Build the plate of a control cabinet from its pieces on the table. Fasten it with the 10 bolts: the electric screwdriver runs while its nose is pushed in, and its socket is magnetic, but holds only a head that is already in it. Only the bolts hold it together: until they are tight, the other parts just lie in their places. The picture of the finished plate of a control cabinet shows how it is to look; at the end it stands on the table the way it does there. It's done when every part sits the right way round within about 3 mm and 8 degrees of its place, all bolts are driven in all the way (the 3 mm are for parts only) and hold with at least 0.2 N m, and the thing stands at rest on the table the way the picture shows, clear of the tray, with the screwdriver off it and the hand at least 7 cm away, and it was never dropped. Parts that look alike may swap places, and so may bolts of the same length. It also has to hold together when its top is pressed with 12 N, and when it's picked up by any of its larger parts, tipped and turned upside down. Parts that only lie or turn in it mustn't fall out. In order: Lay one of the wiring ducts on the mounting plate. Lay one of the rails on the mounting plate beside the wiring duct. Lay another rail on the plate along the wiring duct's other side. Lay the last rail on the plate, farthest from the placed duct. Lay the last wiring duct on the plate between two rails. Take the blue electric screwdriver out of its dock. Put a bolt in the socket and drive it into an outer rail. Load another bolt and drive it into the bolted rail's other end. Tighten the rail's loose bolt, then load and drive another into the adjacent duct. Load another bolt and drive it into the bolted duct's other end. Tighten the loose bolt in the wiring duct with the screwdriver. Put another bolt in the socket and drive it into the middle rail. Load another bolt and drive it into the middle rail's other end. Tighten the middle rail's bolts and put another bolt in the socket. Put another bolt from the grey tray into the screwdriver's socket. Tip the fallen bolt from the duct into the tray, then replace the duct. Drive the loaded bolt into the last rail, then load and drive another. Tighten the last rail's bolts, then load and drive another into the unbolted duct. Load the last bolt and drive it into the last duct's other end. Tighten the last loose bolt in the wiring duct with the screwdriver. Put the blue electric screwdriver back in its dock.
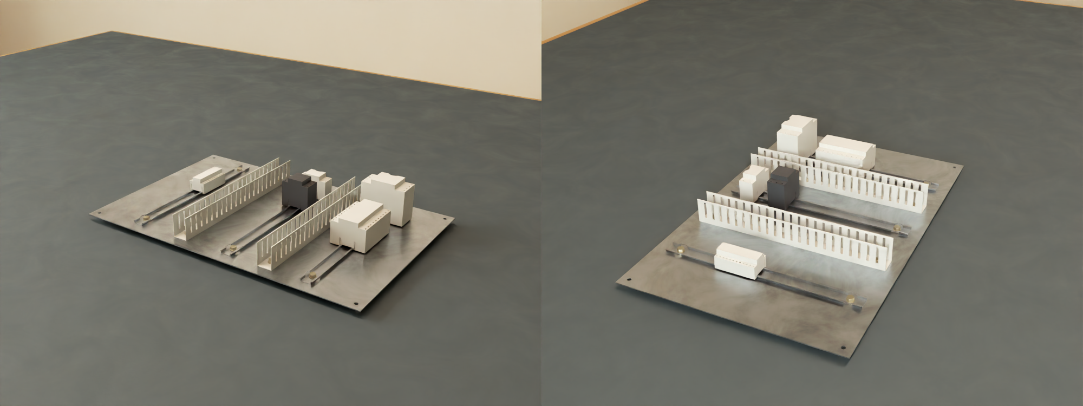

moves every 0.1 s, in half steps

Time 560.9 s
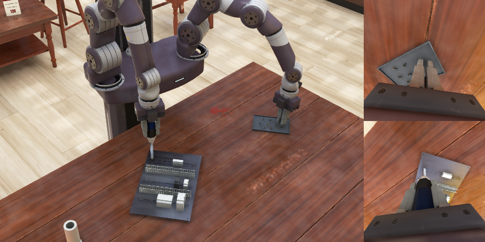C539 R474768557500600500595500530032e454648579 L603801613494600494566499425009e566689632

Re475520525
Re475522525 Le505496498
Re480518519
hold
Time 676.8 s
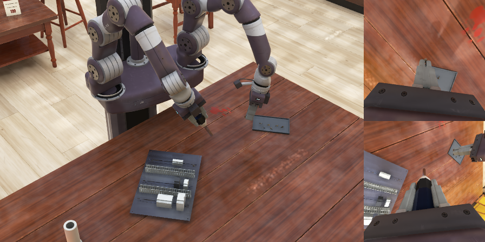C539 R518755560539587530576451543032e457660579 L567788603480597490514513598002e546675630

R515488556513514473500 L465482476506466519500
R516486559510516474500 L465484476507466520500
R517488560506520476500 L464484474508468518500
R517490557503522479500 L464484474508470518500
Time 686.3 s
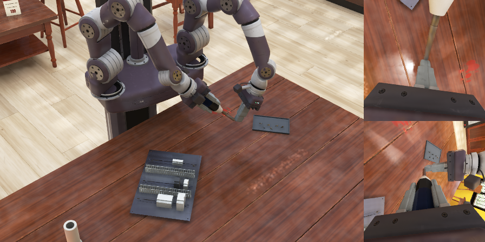C539 R531759585567571521568429521032e456662591 L555782593462592488470501595000e545673626

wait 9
L497500501500500500514
L497500501500500500513
hold
hold
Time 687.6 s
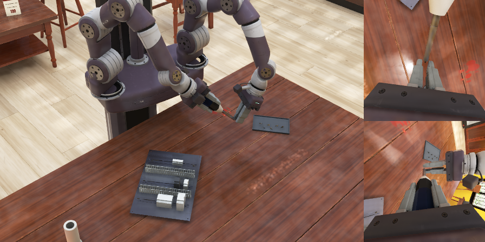C539 R531759585568570521567429521032e456662591 L555782593462592488470500595013e546673626

R496498500 L499498502
R494494499 L502500501
R489490496 L505504503
R475484491499498502500 L512508507502502496500
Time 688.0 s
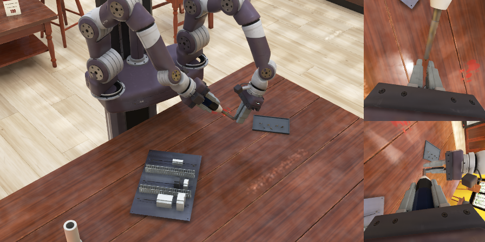C539 R530758584568570521567429521032e455661591 L556783593462592488470500595013e546674626

R462480482500496504500e485476494 L521512512505504491500
R447482471500494509500 L528514515507508483500e503504495
R433488461499492513500 L533516518511514476503
R420500451499490522500 L540516519511518472500
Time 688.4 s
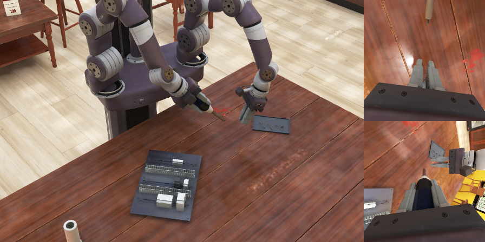C539 R520755579563574524570433524032e451656589 L562786596471596494476498597016e547675624

R413504446496490528500 L543512521510518469494
R414506441493492530500 L545512522508520468500
R415506439492496532500 L545512522506522469500
R415506439491498534500e485494494 L545512522503524470504
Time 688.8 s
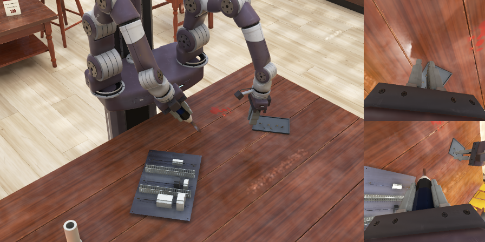C539 R502756566545586524581449530032e448653585 L571789600491600503490496599016e546675624

R416504440485500535500 L546512521501524469490
R422502443483502536500 L547512519499526472495
R428498444483504534500 L548510517497528473500
R431498446483506532500 L546514516493526476500
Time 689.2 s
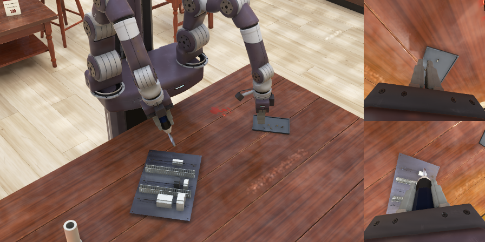C539 R486757554523596515590473533032e445651585 L581792604512599501508498600009e546676626

R434498450481508531500 L538518514493524480500
R442504459483508527500 L528522511494518485500
R456512469486506522500 L519524506496512491500
R472524480490504515500 L510520503
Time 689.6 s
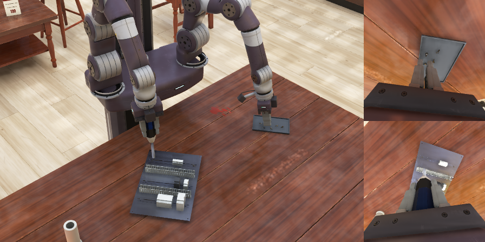C539 R475758546506600504595493531032e445651584 L587797606521598495520500598009e548680628

R484532491493502508500 L504514502499502497500
R492526498495500504500 L499508502
R496516500
R498506504
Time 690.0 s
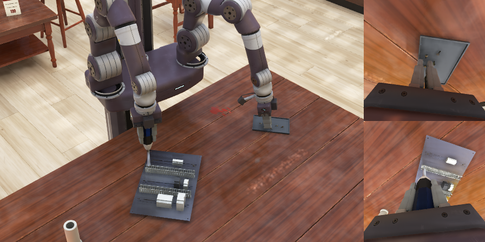C539 R472764543500600499595500530032e447653581 L588800606522597495522500598009e548682628

hold
hold
hold
hold
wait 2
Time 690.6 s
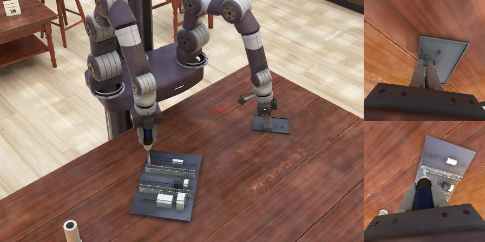C539 R472765544500600499595500530032e447653580 L588800606522597495522500598009e548682628

hold
hold
hold
hold
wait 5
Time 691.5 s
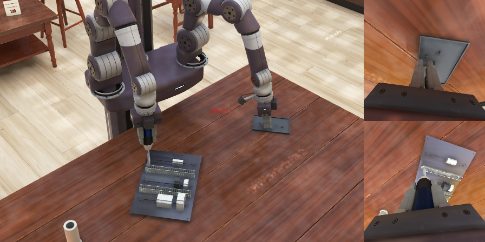C539 R472765544500600499595500530032e447653580 L588800606522597495522500598009e548682628

hold
hold
hold
hold
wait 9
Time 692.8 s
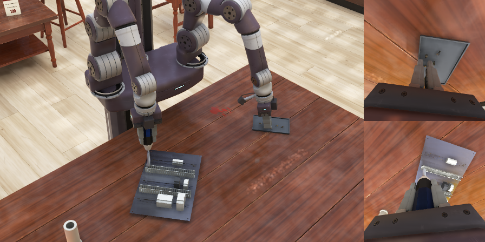C539 R472765544500600499595500530032e447653580 L588800606522597495522500598009e548682628

hold
hold
hold
hold
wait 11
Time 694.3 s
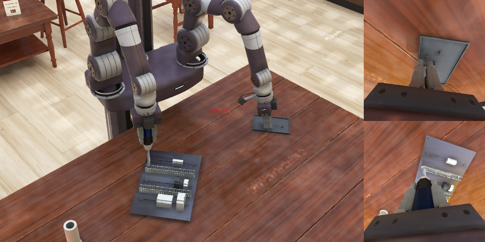C539 R472765544500600499595500530032e447653580 L588800606522597495522500598009e548682628

hold
hold
hold
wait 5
R497500501
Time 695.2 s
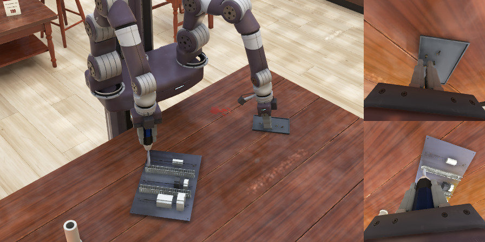C539 R472765544500600499595500530032e447653580 L588800606522597495522500598009e548682628

R496502503
R498506504
R499506502
R499508502
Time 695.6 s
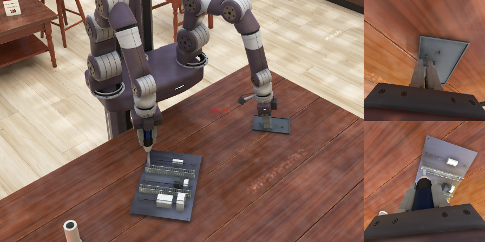C539 R472767544500600499595500530032e448654579 L588800606522597495522500598009e548682628

R499508502
R498506504
R499504502
R499506502
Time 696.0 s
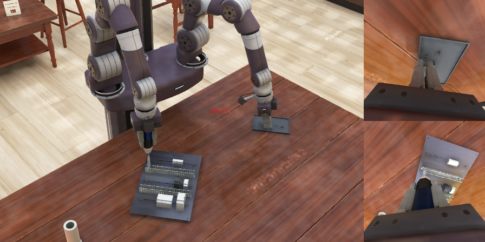C539 R472769544500600499595500530032e449655578 L588800606522597495522500598009e548682628

R497506501
R497504501
R497502501
R499500502
